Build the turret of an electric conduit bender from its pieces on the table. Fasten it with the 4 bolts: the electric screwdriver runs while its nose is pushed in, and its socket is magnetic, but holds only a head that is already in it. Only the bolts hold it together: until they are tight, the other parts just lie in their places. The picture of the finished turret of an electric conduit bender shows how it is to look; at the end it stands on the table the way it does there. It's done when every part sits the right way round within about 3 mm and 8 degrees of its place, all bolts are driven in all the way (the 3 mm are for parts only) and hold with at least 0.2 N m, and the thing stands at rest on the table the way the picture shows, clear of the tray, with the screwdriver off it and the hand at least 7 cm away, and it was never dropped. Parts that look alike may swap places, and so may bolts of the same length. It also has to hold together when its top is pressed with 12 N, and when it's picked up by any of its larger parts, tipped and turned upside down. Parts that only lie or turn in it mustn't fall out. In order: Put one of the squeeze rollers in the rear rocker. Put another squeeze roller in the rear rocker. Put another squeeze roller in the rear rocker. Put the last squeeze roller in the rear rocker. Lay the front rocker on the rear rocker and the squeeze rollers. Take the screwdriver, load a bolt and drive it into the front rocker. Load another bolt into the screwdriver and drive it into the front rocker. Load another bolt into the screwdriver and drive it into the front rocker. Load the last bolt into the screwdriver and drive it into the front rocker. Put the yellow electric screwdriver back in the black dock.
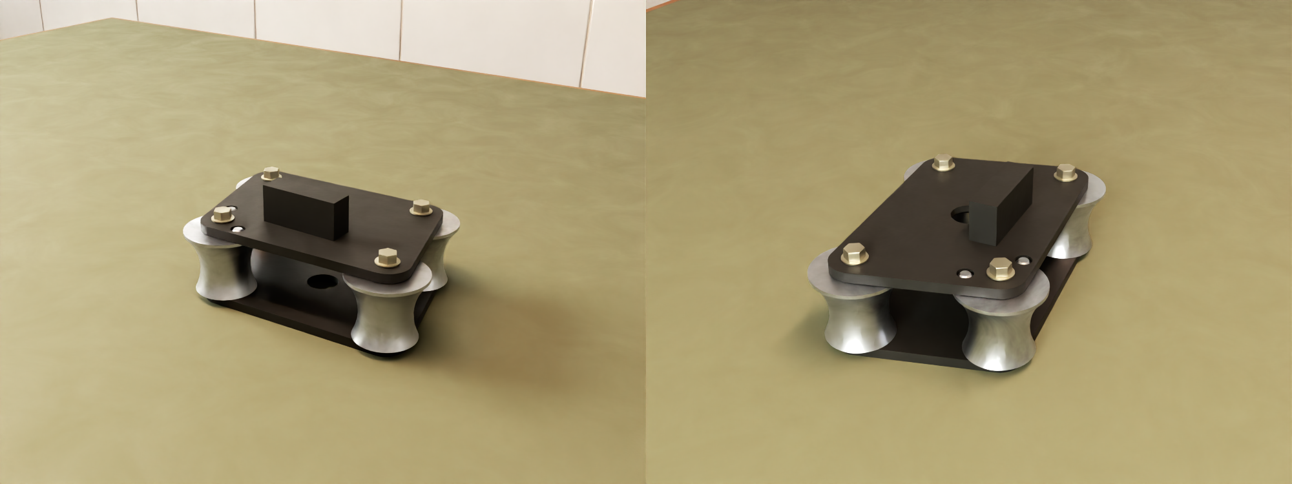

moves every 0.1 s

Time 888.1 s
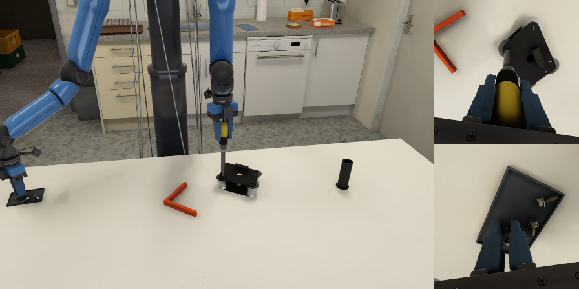C530 R325698505500600501579500438013e372603558 L507649524504600492591500542031e504612605

R500506501
R499505500 L500499500
hold
R500500500
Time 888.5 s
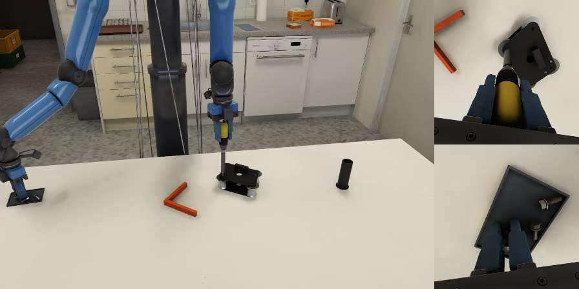C530 R324700505500600501579500438013e370602556 L507650524504600492591500542031e504612605

R500500501500500500487
hold
hold
hold
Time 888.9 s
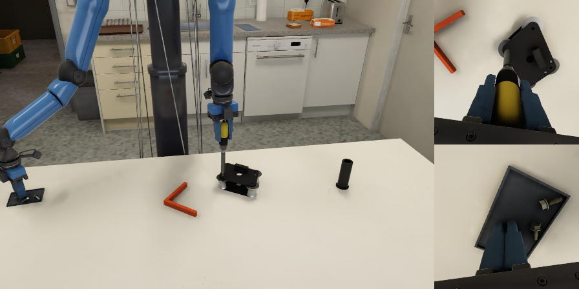C530 R324700505500600501579500438005e370602556 L507650524504600492591500542031e504612605

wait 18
L500500500
L500502500
L500504500
L500505500
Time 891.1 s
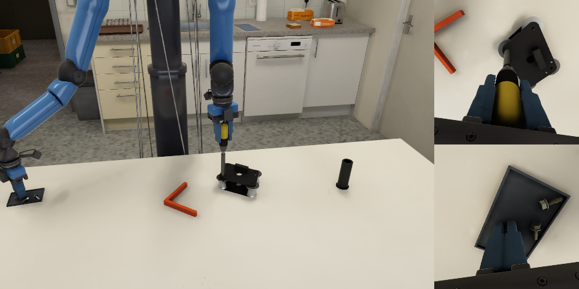C530 R324700505500600501579500438005e370602556 L507651524504600492591500542031e504612605

L500505500
L500505500
L500506500
L500506500
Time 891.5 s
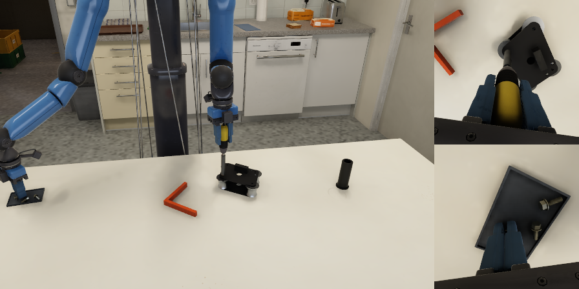C530 R324700505500600501579500438005e370602556 L507653524504600492591500542031e504612605

hold
hold
L500504500
hold
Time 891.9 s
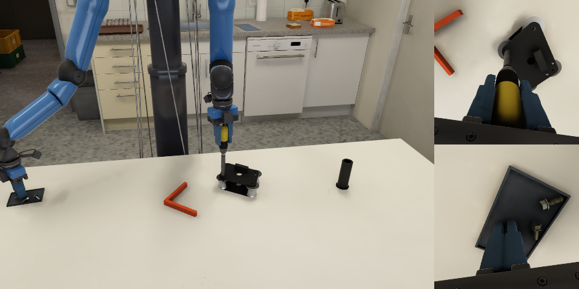C530 R324700505500600501579500438005e370602556 L507653524504600492591500542031e504612605

L500505501
hold
hold
hold
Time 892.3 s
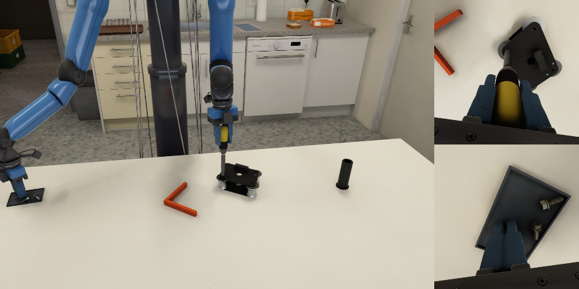C530 R324700505500600501579500438005e370602556 L507653524504600492591500542031e504612606

L500505500
hold
L500505500
hold
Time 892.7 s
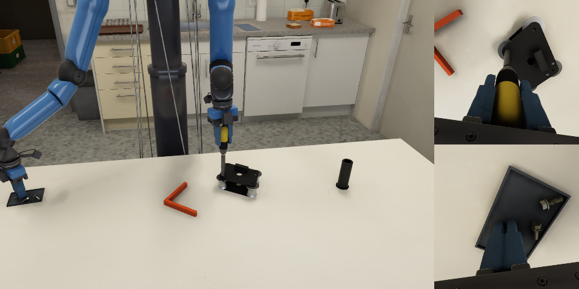C530 R324700505500600501579500438005e370602556 L507654524504600492591500542031e504612606

L500505501
hold
hold
L500505500
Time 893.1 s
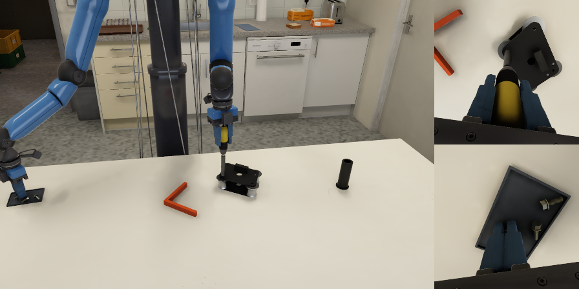C530 R324700505500600501579500438005e370602556 L507654524504600492591500542031e504612606

hold
L500505501
hold
hold
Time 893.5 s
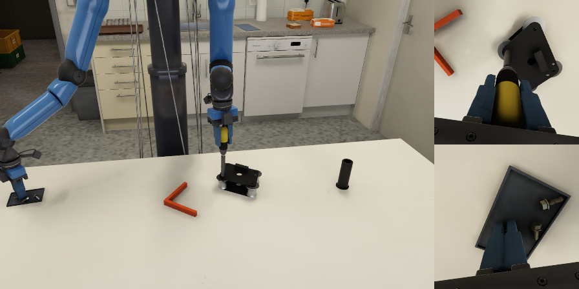C530 R324700505500600501579500438005e370602556 L507654524504600492591500542031e504612606

L500505500
hold
hold
L500505501
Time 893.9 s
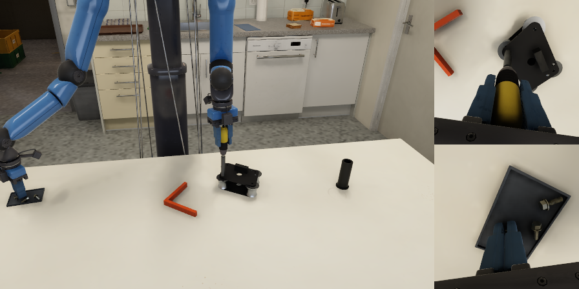C530 R324700505500600501579500438005e370602556 L507654524504600492591500542031e504612606

hold
hold
L500505500
hold
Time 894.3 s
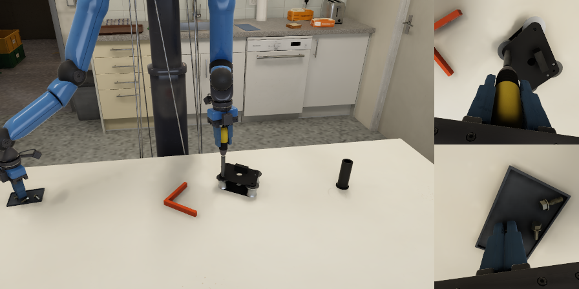C530 R324700505500600501579500438005e370602556 L507655524504600492591500542031e504612606

L500505501
hold
hold
L500505500
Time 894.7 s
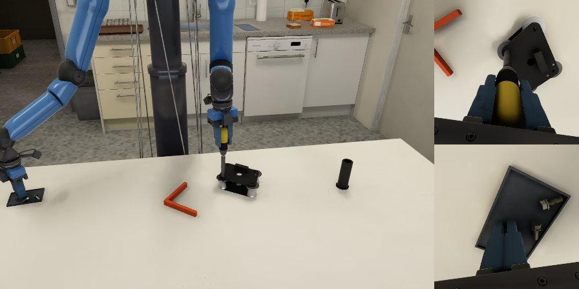C530 R324700505500600501579500438005e370602556 L507655524504600492590500543031e504612606

L500505500
hold
hold
hold
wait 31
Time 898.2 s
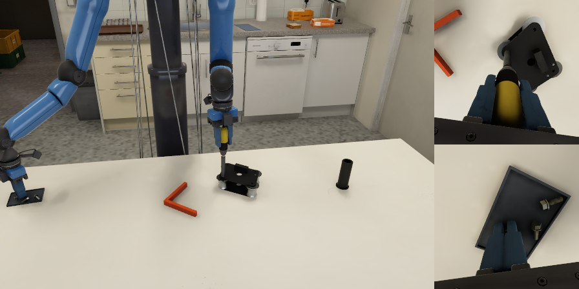C530 R324700505500600501579500438005e370602556 L507655524504600492591500542031e504612606

R501492499 L500498500
R502483499 L499488500
R509478498497496499500 L496479496
R518477497495491497500 L490470491
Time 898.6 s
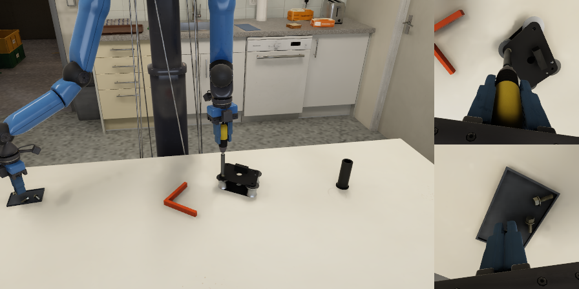C530 R326694504501600499580499440005e374605561 L506650523504600492591500542031e504612604

R525483496494487495500 L481476482500499501500
R529491495492485494500 L470487472500498500500
R531497494492485494500 L464492468500498500500
R531498493492485495500 L463492468500498501500
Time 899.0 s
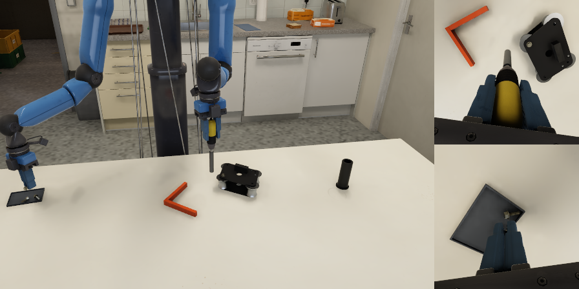C530 R338689502510599489590487459005e382608568 L494643512504600492590500544031e502610590

R531497493491485495500 L462492470500498501500
R533497494491485495500 L461492471
R533496495491485495500 L461490472499499500500
R532496495490485495500 L460489473499498501500
